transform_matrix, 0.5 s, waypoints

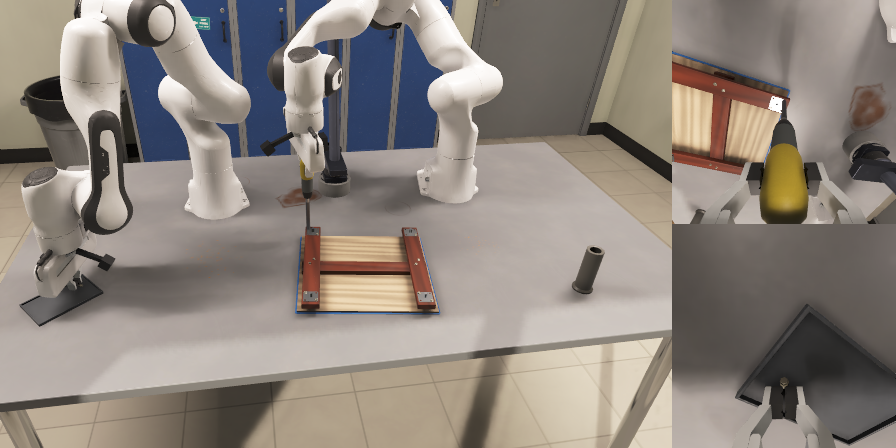R 386 -679 775, 1 0 -100, 97 -24 1, 2. L 260 -117 979, -1 1 -100, -98 -17 0, 34. Camera 1417 -241 1576, -82 14 -55, 16 99 2
right matrix: 0.238 0.971 0.005 0.386 0.971 -0.238 -0.001 -0.679 0.001 0.005 -1.000 0.775; gripper: 0.002
left matrix: 0.172 -0.985 -0.006 0.260 -0.985 -0.173 0.012 -0.117 -0.013 0.004 -1.000 0.979; gripper: 0.034

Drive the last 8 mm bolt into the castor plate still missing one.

right matrix: 0.239 0.971 0.005 0.386 0.971 -0.239 0.001 -0.679 0.002 0.005 -1.000 0.775; gripper: 0.000
left matrix: 0.173 -0.985 -0.005 0.260 -0.985 -0.173 0.013 -0.117 -0.013 0.003 -1.000 0.979; gripper: 0.000
